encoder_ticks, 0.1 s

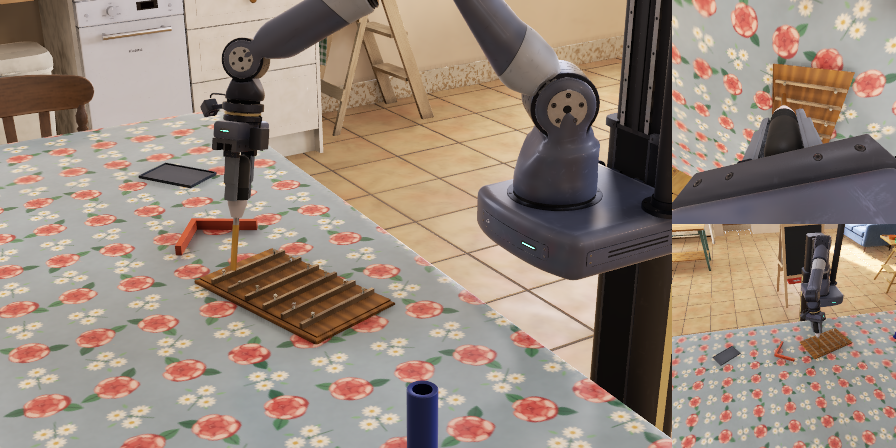R joints 26 46 72 17 56 16, 576 -194 164, 20 17 -96, -75 -61 -26, 36. Torso joints 499. Base. Camera 1099 1287 773, -39 -83 -40, -90 44 -3
2346,2576,2869,2240,2687,2229,36,499,0,0,2048

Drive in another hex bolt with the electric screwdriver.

2302,2613,2769,2127,2772,2339,0,499,0,0,2048
